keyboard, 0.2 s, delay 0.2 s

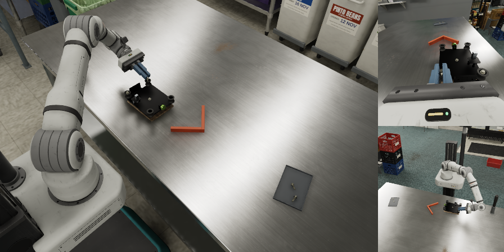R -191 844 1025, 69 35 -64, -68 0 -74, 8. Base. Camera 923, -1 75 66, 100 1 0

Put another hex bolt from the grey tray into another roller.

> f1 w1 x8
